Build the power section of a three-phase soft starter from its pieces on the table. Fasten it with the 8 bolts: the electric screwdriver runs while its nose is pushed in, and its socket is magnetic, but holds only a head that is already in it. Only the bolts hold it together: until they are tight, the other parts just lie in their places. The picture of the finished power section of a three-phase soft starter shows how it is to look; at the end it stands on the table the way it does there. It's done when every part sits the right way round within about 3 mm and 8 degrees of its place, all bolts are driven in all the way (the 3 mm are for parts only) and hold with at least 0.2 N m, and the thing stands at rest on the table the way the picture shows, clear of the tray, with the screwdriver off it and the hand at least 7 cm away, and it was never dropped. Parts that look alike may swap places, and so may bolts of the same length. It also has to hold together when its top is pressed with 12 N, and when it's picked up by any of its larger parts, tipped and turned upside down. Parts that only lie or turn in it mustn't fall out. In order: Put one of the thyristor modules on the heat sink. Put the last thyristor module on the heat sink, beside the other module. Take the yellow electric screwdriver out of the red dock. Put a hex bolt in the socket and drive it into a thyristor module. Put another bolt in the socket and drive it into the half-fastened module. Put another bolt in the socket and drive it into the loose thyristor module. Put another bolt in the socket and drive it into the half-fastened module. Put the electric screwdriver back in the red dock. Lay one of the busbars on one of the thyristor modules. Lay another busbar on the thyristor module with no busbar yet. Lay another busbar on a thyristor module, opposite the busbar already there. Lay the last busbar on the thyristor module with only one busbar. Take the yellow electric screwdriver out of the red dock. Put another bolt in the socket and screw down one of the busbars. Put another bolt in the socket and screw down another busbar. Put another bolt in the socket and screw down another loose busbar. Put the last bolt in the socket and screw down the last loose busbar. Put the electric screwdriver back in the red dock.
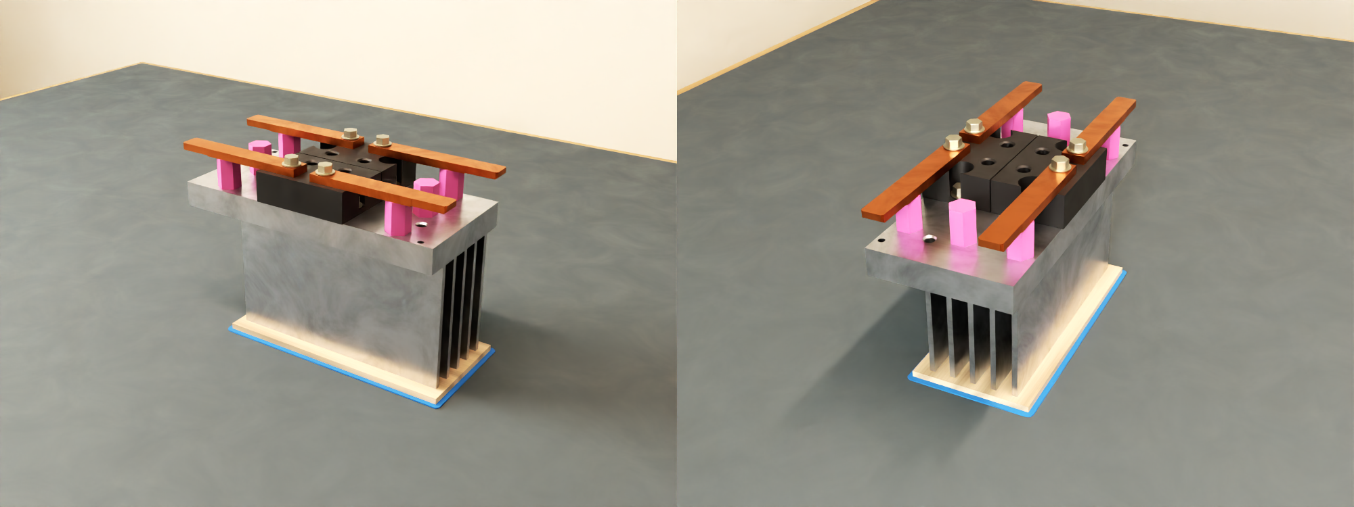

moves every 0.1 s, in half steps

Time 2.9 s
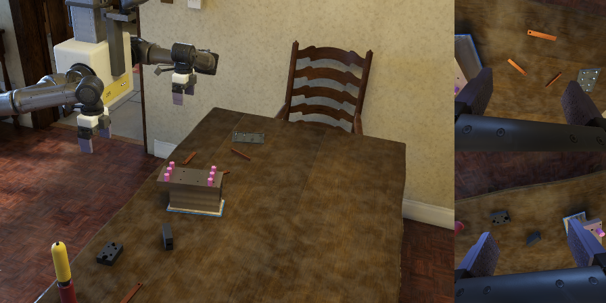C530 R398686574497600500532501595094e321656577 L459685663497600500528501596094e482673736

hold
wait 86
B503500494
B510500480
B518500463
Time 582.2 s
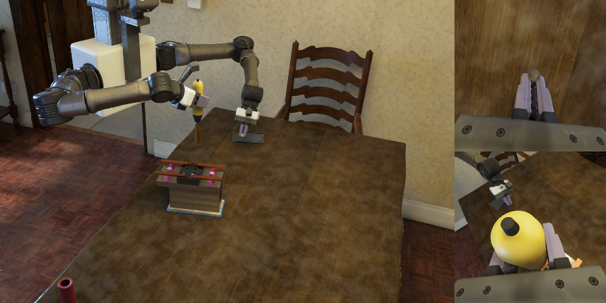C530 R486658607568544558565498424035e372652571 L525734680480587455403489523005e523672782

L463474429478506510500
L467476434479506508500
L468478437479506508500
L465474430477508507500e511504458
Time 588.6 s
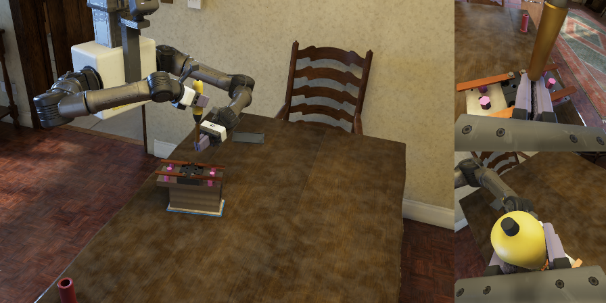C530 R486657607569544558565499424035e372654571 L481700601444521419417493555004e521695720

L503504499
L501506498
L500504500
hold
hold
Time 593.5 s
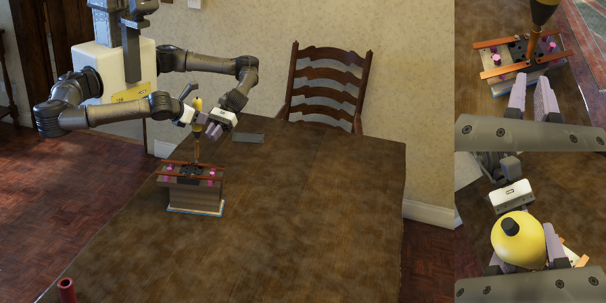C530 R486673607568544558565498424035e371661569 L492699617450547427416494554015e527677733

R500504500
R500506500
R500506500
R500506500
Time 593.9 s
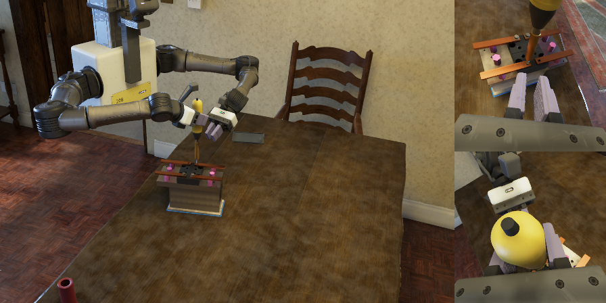C530 R486674607568544558565498424035e371662569 L492699617450547427416494554015e527677733

R500504500
hold
hold
hold
hold
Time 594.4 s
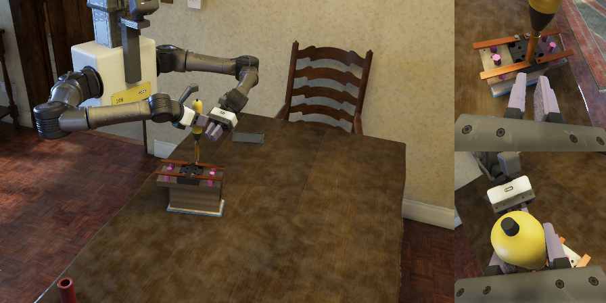C530 R486675607568544558565498424035e371662569 L492699617450547427416494554015e527677733

hold
R501502498
R501506498
R500508500
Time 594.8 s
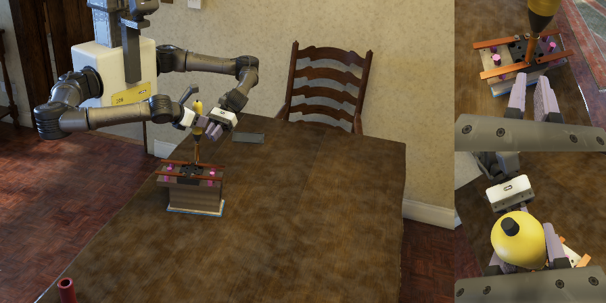C530 R486676607568544558565498424035e371663569 L492699617450547427416494554015e527677733

R498508499
R498508499
R500508500
R500506500
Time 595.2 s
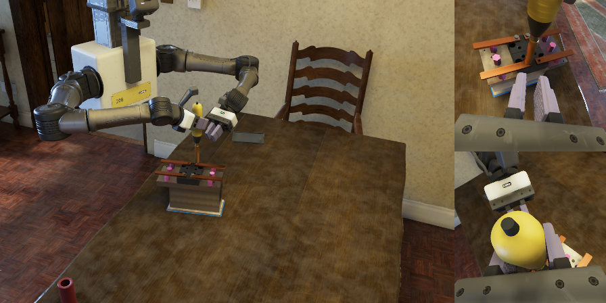C530 R486678607569544558565498424035e371664569 L492699617450547427416494554015e527677733

R501506498
R501508498
R500512500
hold
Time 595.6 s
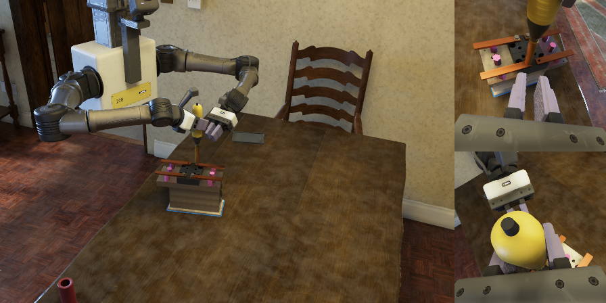C530 R486679607568544558565499424035e371665569 L492699617450547427416494554015e527677733

hold
R500508500
hold
hold
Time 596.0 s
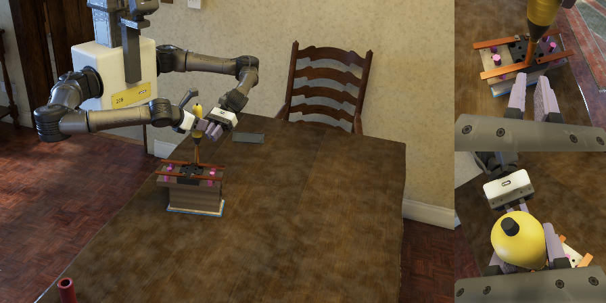C530 R486679607569544558565499424035e371665569 L492699617450547427416494554015e527677733

hold
hold
hold
hold
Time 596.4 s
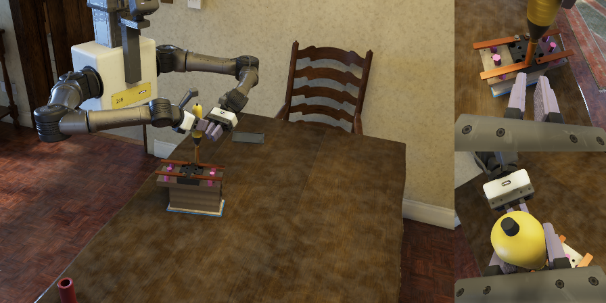C530 R486679607569544558565498424035e371665569 L492699617450547427416494554015e527677733

R500508500
hold
R500508500
R500510500
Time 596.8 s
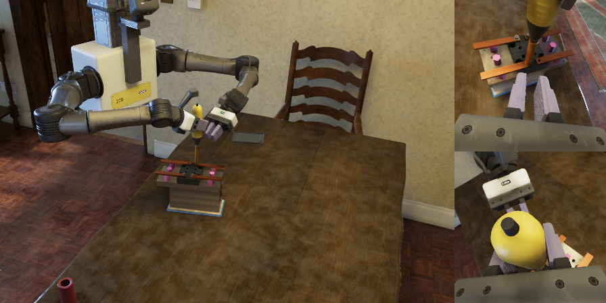C530 R486679607569544558565499424035e371665569 L492699617450547427416494554015e527677733

hold
hold
R500508500
R500510500
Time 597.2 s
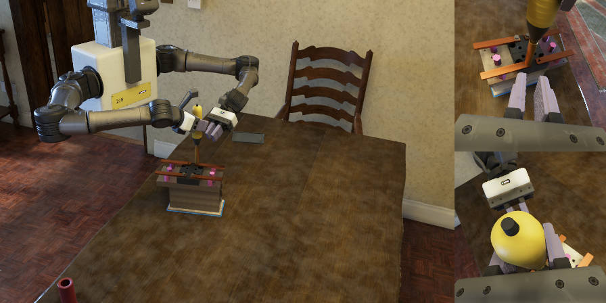C530 R486679607568544558565499424035e371665569 L492699617450547427416494554015e527677733

hold
R500510500
R500510500
hold
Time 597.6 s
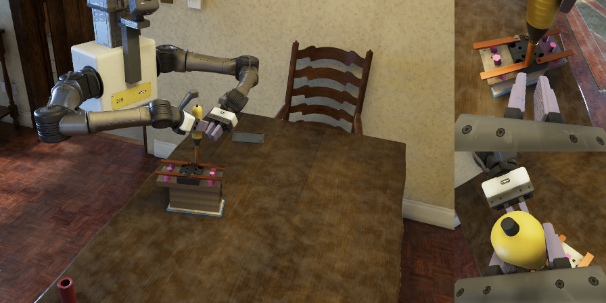C530 R486680607568544558565499424035e371665569 L492699617450547427416494554015e527677733

R500510500
hold
R500510500
R500510500
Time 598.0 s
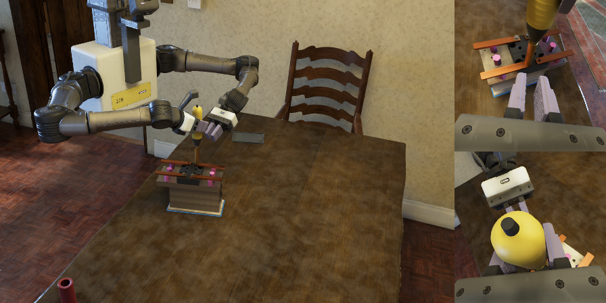C530 R486680607568544558565499424035e371666569 L492699617450547427416494554015e527677733

R500512500
hold
hold
hold
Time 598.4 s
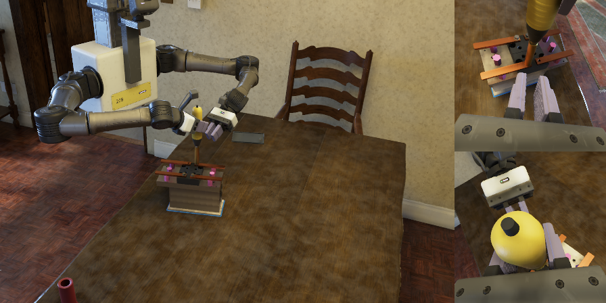C530 R486681607568544558565499424035e371666569 L492699617450547427416494554015e527677733

hold
R500510500
hold
R500510500
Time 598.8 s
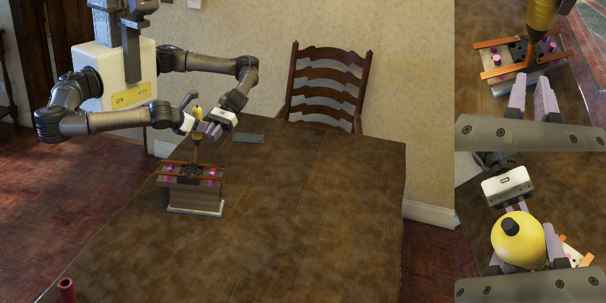C530 R486681607568544558565499424035e371666569 L492699617450547427416494554015e527677733

hold
hold
hold
hold
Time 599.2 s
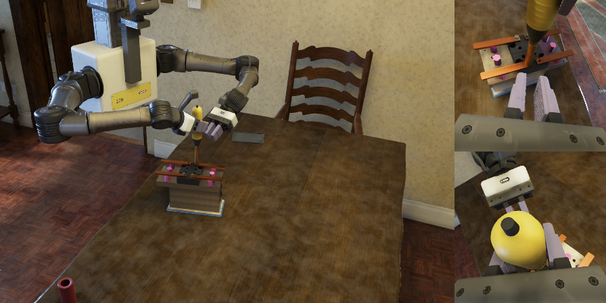C530 R486681607568544558565499424035e371666569 L492699617450547427416494554015e527677733

hold
hold
hold
R500504500
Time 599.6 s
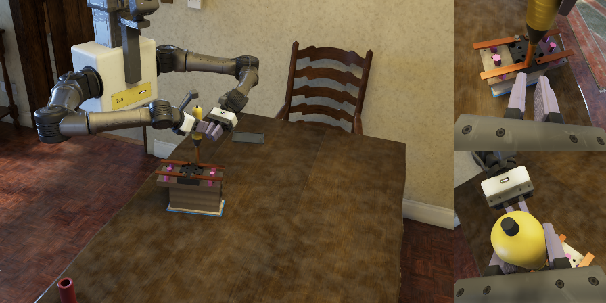C530 R486681607568544558565499424035e371666569 L492699617450547427416494554015e527677733

R500494500e502488501
R500478500
R500466500 L500500500
R500456500
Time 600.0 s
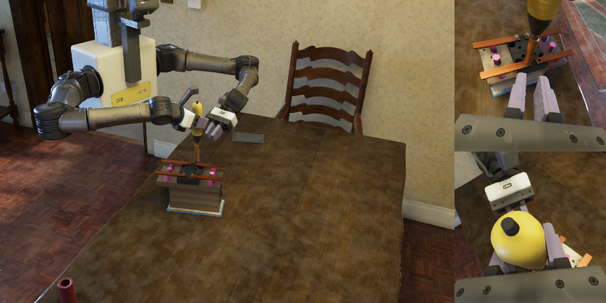C530 R486676607568544558565498424035e371663569 L492699617450547427416494554015e527677733

R500458500
R500472500
hold
hold
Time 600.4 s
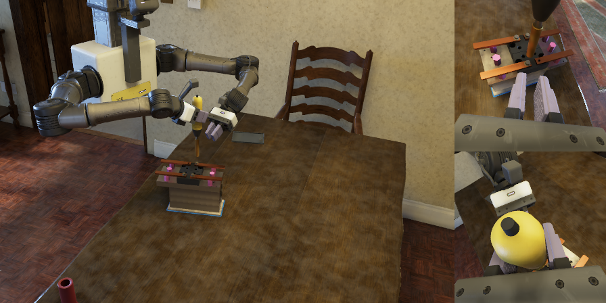C530 R486671607568544558565498424035e371660569 L492699617450547427416494554015e527677733

hold
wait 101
R498488499 L505504508503500499495
R498472499 L512510523505498496500
R488454500 L525520543510496492500
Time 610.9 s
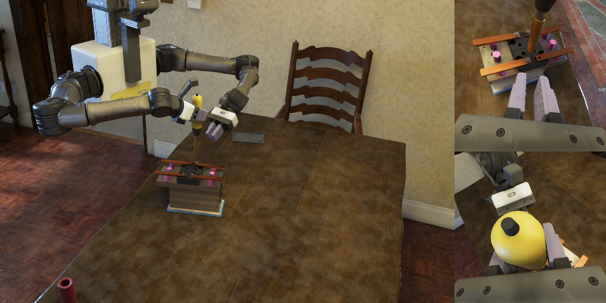C530 R485669607569544558565498424035e371659569 L493700619451548428416494554015e527677735

R473444502 L536528564516492489505
R464444502 L543534572520492486500
R467456504 L540534570519492488500e504470556
R477472503 L536532564518492490500
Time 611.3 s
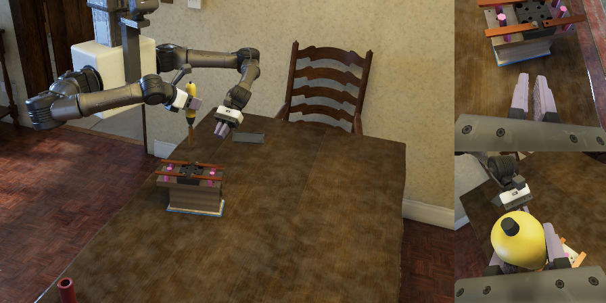C530 R479659608569545558565498424035e366655570 L500706632459561432413495548010e529672746

L535528563516492489500
L535530563516492489500
L535528563518492490500
L536528561518492490500
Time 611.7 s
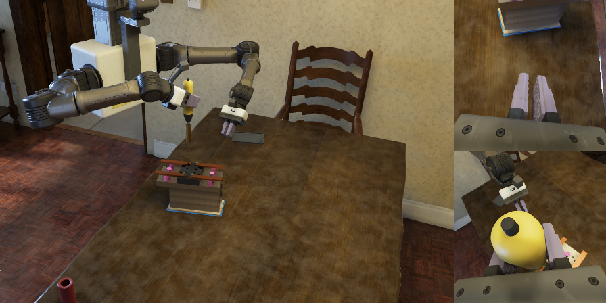C530 R478658608568544558565498424035e365654570 L507713645468571437410497543010e528669756

L537528559518490490500
L536528561518490490500
L536526561518490490500
L536528561518490490500e492488537
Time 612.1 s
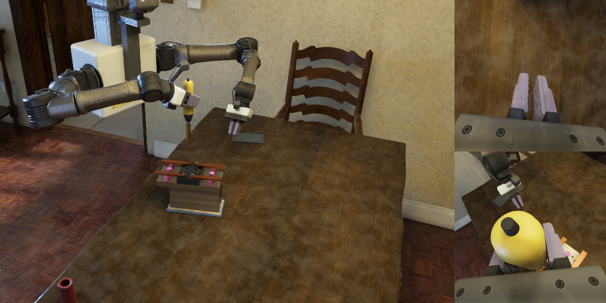C530 R478658608568544558565498424035e365654570 L514718656476579444407498537010e527667765

Re500500504 L536530561518490490500
L536528561518488490500
L536526561518488490500
L536528561518488490500
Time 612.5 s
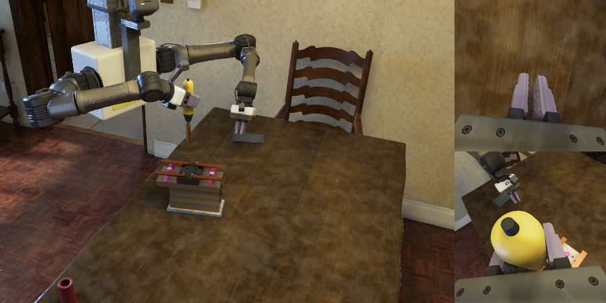C530 R478657608568544558565498424035e365654570 L522725670488588454404502528010e525666773

L536530564518488490500e491496534
L535530565518488490500
L535526563518488490500
L535526563518486490500
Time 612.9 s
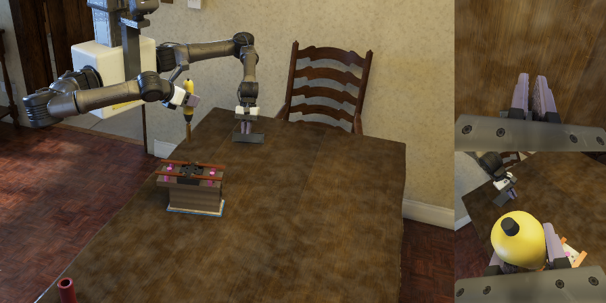C530 R478657608568544558565498424035e365654570 L529730682497593463402505521010e524667780

L536526564518486490500
L536528564518486490500
L535526563516486489500
L535526563516486489500e489502526
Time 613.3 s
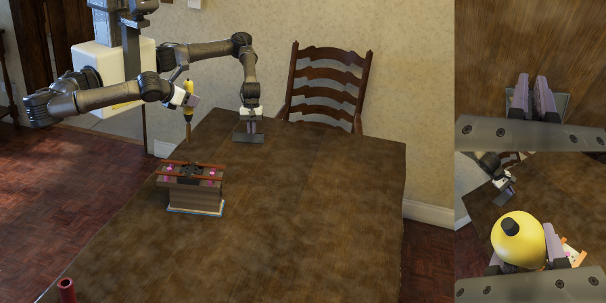C530 R478657608568544558565498424035e365654570 L537737696508597476401511511010e521668787

L535528565519486488500
L541530571519484488500
L541534576519482488500e487524530
L537530571519484488500
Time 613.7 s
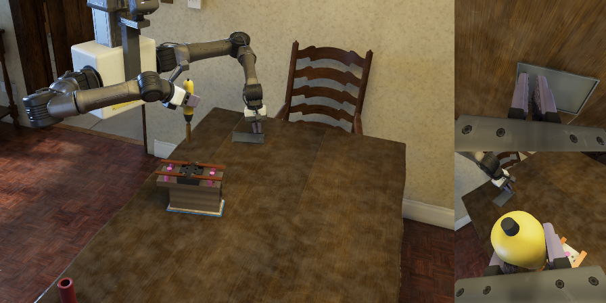C530 R478657608568544558565498424035e365654570 L546743711518598490402518502010e519671793

L529522552515488490500
L519512530509492493500
hold
L501500503
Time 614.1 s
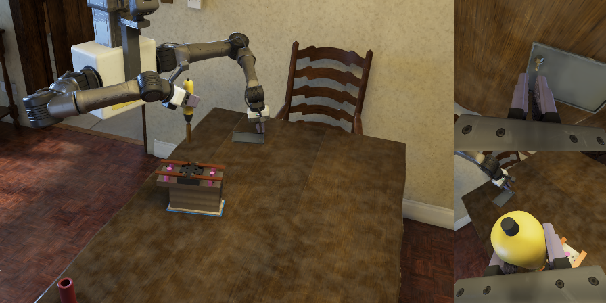C530 R478657608568544558565498424035e365654570 L550746719523597498403523498010e518672795

hold
hold
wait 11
L500506500
L501518503
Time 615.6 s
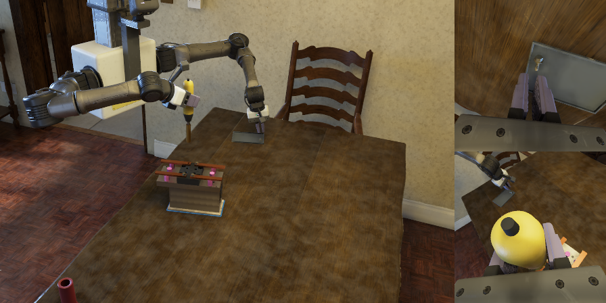C530 R478658608568544558565498424035e365654570 L550747719523597498403523498010e518672795

L501530503
L499534502
L500530500
L500526500
